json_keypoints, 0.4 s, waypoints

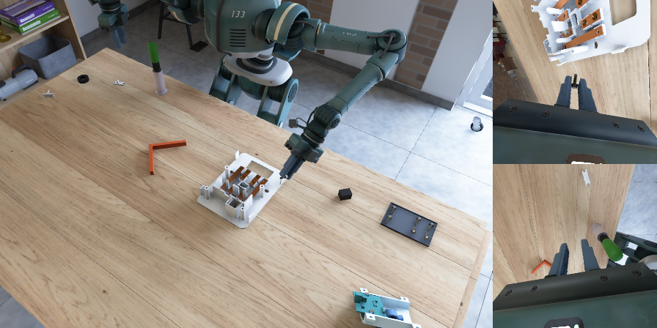R 329 -310 266, -1 1 -100, -97 -26 1, 24. L 404 437 117, 64 -20 -74, -59 48 -65, 13. Base. Camera 1104 778 1027, -55 -38 -75, -57 82 0
{"right": {"points": [329.8, -311.2, 386.3, 350.3, -304.6, 266.2, 307.6, -315.9, 266.5]}, "left": {"points": [326.9, 461.9, 205.7, 393.8, 445.4, 106.0, 413.7, 429.3, 127.6]}, "base": [0.0, 0.0, 0.000]}

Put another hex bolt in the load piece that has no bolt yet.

{"left": {"points": [361.9, 385.8, 186.6, 436.8, 363.6, 95.0, 442.2, 347.4, 105.5]}, "base": [0.0, -0.1, 0.000]}
